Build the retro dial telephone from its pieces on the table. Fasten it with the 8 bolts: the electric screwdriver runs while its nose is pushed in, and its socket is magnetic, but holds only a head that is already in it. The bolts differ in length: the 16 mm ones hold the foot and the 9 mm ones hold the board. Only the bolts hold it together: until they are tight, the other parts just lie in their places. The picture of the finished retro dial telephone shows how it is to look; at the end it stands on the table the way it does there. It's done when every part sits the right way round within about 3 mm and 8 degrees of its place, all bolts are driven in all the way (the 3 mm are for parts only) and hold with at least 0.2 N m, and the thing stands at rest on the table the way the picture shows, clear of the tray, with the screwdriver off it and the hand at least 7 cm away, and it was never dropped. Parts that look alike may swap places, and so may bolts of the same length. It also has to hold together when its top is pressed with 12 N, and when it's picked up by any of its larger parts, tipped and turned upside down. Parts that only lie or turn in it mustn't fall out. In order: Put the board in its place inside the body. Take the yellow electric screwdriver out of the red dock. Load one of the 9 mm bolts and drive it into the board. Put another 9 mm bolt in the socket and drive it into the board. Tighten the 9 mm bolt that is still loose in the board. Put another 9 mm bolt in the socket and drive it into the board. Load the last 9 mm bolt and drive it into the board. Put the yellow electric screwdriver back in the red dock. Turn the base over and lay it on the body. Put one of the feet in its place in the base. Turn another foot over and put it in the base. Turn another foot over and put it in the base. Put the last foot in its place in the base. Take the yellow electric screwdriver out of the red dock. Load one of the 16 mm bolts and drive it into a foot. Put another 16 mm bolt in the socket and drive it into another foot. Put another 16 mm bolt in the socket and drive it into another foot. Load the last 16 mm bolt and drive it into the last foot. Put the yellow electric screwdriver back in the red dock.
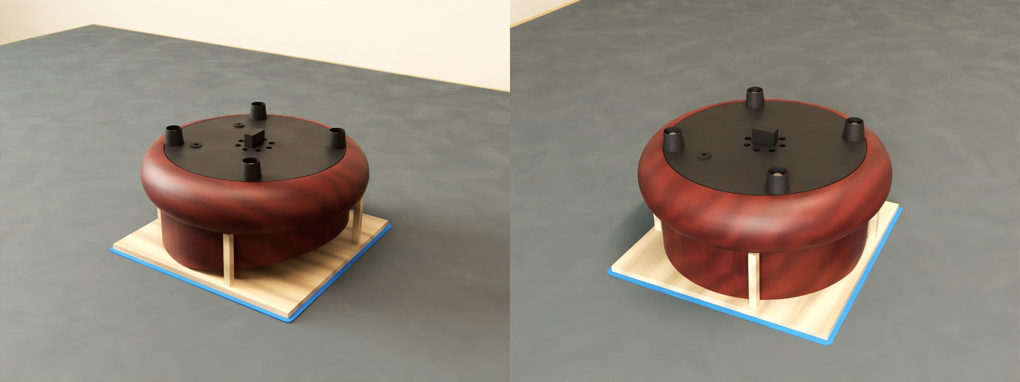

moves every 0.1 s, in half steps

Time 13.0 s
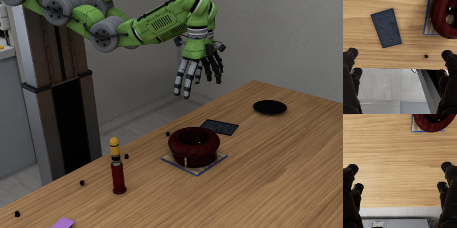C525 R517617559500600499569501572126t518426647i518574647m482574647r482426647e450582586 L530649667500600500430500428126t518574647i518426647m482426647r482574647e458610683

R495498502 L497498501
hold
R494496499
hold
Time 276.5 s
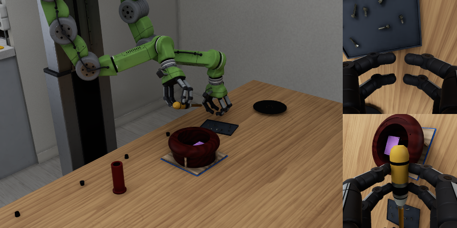C525 R505669644527575440420553529022t518481645i518519645m482519645r482481645e414634664 L544704690505600506424500565012t518514630i518486631m482487631r482513630e472635721

R511468481469482506500i499461477m499460476r499539476
R510470483470482504500i499461477m499460476r499539476
R510468483471482507500i499461477m499460476r499539476
R512468483470484508500i499461477m499460476r499539477
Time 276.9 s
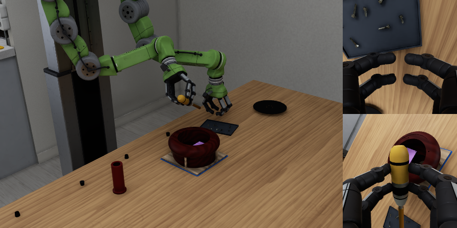C525 R508662640533561428415552505022t518481645i518519645m482519645r482481645e414634664 L544704690505600506424500565012t518514630i518486631m482487631r482513630e472635721

R513468482470484508500i499461477m499460476r499539477
R511470481468486508500i499461477m499460476r499539477
R511470481468486508500i499461477m499460476r499539477
R510470483469488510500i499461477m499460476r499539477
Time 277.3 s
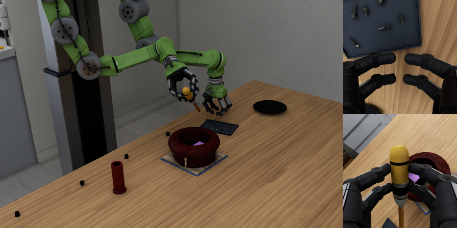C525 R512655635537545419412544484021t518481645i518519645m482519645r482481645e414634665 L544704690505600506424500565012t518514630i518486631m482487631r482513630e472635721

R508470482469490510500i499461477m499460476r499539477
R509470480467490509500i499461477m499460476r499539477
R510472478466490511500i499461477m499460476r499539477
R511474476468492512500i499461477m499460476r499539477
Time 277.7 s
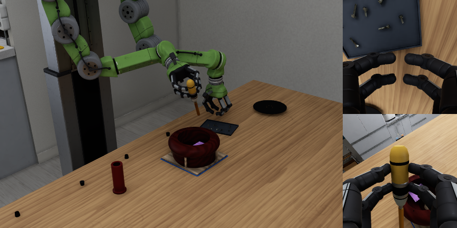C525 R514649631540528413410529468021t518481645i518519645m482519645r482481645e415633665 L544704690505600506424500565012t518514630i518486631m482487631r482513630e472635721

R512474473468492512500i499461477m499460476r499539477
R512478473466494511500i499461477m499460476r499539477
R511484474467496509500i499461477m499460476r499539477
R510494474471496511500i499461477m499460476r499539477
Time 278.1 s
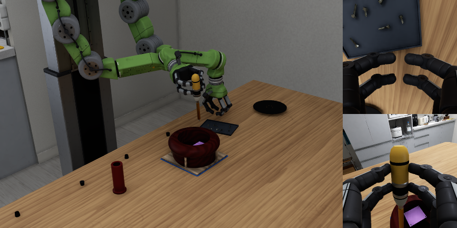C525 R518644625542510410409512459021t518481645i518519645m482519645r482481645e417633664 L544704690505600506424500565012t518514630i518486631m482487631r482513630e472635721

R508508477475496511500i499461477m499460476r499539477
R506522483482498507500i499461477m499460476r499539476
R502536490488498503500i499461477m499460476r499539476
R498544495i499461477m499460476r499539477
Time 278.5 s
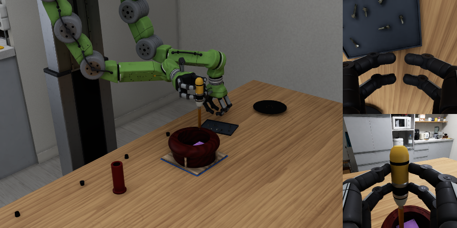C525 R520648621543499410410500457021t518481645i518519645m482519645r482481645e419632663 L544704690505600506424500565012t518514630i518486631m482487631r482513630e472635721

R495548498497500501500i499461477m499460476r499539477
R498540499i499461477m499460476r499539477
R497530501i499461477m499460476r499539477
R497516501i499461477m499460476r499539477
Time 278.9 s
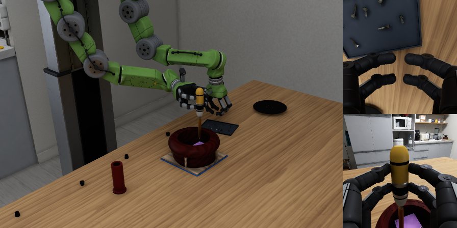C525 R520658620543498410410499457021t518481645i518519645m482519645r482481645e422631664 L544704690505600506424500565012t518514630i518486631m482487631r482513630e472635721

R498508499i499461477m499460476r499539477
Ri499461477m499460476r499539477
Ri499461477m499460476r499539477
Ri499461477m499460476r499539477
Ri499461477m499460476r499539477
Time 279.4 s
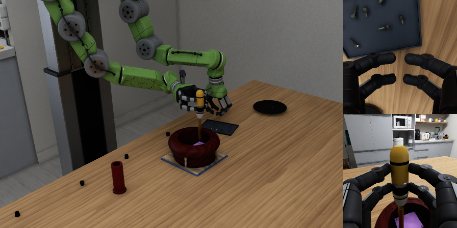C525 R520659620543498410410499457021t518481645i518519645m482519645r482481645e423631664 L544704690505600506424500565012t518514630i518486631m482487631r482513630e472635721

Ri499461477m499460476r499539477
Ri499461477m499460476r499539477
Ri499461477m499460476r499539477
Ri499461477m499460476r499539477
Ri499461477m499460476r499539477
Ri499461477m499460476r499539477
Ri499461477m499460476r499539477
Ri499461477m499460476r499539477
Ri499461477m499460476r499539477
Ri499461477m499460476r499539477
Ri499461477m499460476r499539477
Ri499461477m499460476r499539477
Ri499461477m499460476r499539477
Ri499461477m499460476r499539477
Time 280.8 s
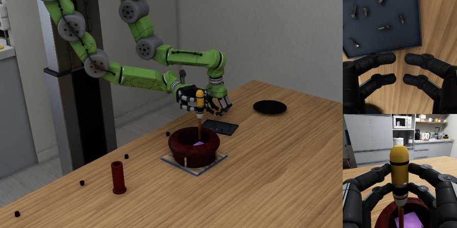C525 R520659620543498410410499457021t518481645i518519645m482519645r482481645e423631664 L544704690505600506424500565012t518514630i518486631m482487631r482513630e472635721

Ri499461477m499460476r499539477
Ri499461477m499460476r499539477
Ri499461477m499460476r499539477
Ri499461477m499460476r499539477
Ri499461477m499460476r499539477
Ri499461477m499460476r499539477
Ri499461477m499460476r499539477
Rt501528486i499461477m499460476r499539477
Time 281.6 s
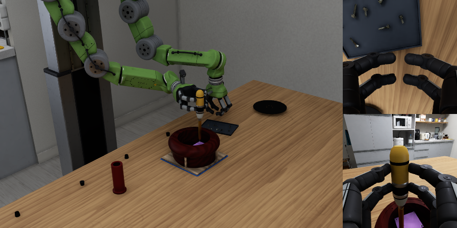C525 R520659620543498410410499457021t518481645i518519645m482519645r482481645e423631664 L544704690505600506424500565012t518514630i518486631m482487631r482513630e472635721

Ri499461477m499460476r499539477
Ri499461477m499460476r499539477
Ri499461477m499460476r499539477
Ri499461477m499460476r499539477
Ri499461477m499460476r499539477
Ri499461477m499460476r499540477
Ri499461477m499460476r499540477
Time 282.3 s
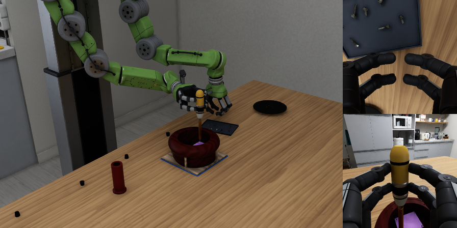C525 R520659620543498410410499457021t519481645i518519645m482519645r482481645e423631664 L544704690505600506424500565012t518514630i518486631m482487631r482513630e472635721

Ri499461477m499460476r499539477
Ri499461477m499460476r499539477
Ri499461477m499460476r499539477
Ri499461477m499460476r499540477
Ri499461477m499460476r499540477
Ri499461477m499460476r499539477
Ri499461477m499460476r499539477
Ri499461477m499460476r499539477
Ri499461477m499460476r499539477
Ri499461477m499460476r499540477
Ri499461477m499460476r499540477
Ri499461477m499460476r499539477
Ri499461477m499460476r499539477
Ri499461477m499460476r499539477
Ri499461477m499460476r499539477
Ri499461477m499460476r499539477
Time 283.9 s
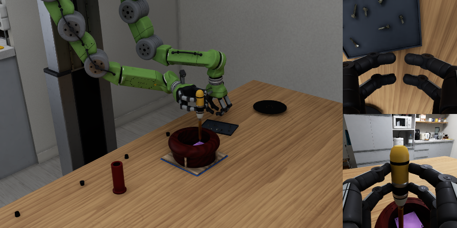C525 R520659620543498410410499457021t519481645i518519645m482519645r482481645e423631664 L544704690505600506424500565012t518514630i518486631m482487631r482513630e472635721

Ri499461477m499460476r499539477
Ri499461477m499460476r499539477
Ri499461477m499460476r499539477
Ri499461477m499460476r499539477
Ri499461477m499460476r499539477
Ri499461477m499460476r499539477
Ri499461477m499460476r499539477
Ri499461477m499460476r499539477
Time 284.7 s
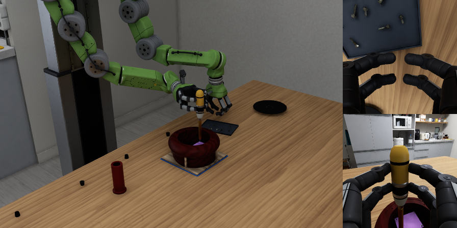C525 R520659620543498410410499457021t519481645i518519645m482519645r482481645e423631664 L544704690505600506424500565012t518514630i518486631m482487631r482513630e472635721

Ri499461477m499460476r499539477
Ri499461477m499460476r499539477
Ri499461477m499460476r499539477
Ri499461477m499460476r499539477
Ri499461477m499460476r499539477
Ri499461477m499460476
Ri499461477m499460476
Ri499461477m499460476
Ri499461477m499460476
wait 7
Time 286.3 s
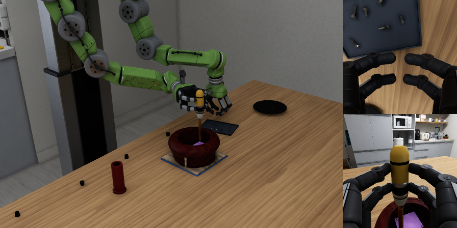C525 R520659620543498410410499457021t519481645i518519645m482519645r482481645e423631664 L544704690505600506424500565012t518514630i518486631m482487631r482513630e472635721

hold
hold
hold
hold
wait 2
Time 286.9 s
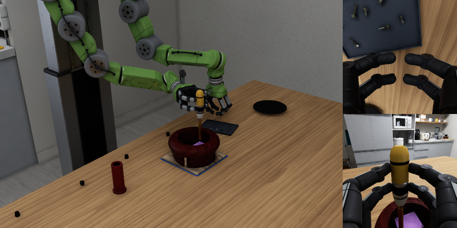C525 R520659620543498410410499457021t519481645i518519645m482519645r482481645e423631664 L544704690505600506424500565012t518514630i518486631m482487631r482513630e472635721

hold
Rt499527486
hold
hold
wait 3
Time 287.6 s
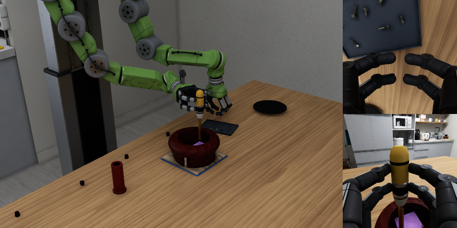C525 R520659620543498410410499457021t518481645i518519645m482519645r482481645e423631664 L544704690505600506424500565012t518514630i518486631m482487631r482513630e472635721

R495498502
R496500505
R496502505
R497502503
